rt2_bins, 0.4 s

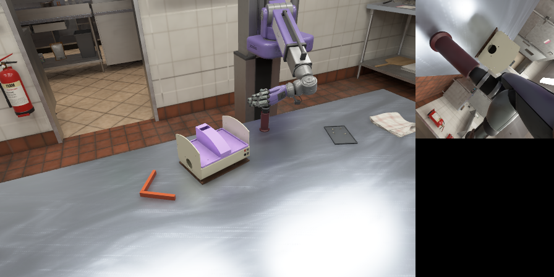R 466 -356 156, -84 -53 -11, 54 -82 -20, 93, tips 15 -10 122, 21 103 119, 4 105 123, -13 106 119, -29 102 98. Base. Camera 1528 -959 711, -80 26 -53, 35 93 -6

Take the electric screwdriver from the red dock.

0 128 128 128 128 128 128 255 142 180 119 127 72 97 128 70 98 130 71 107 133 85 124 128 128 128
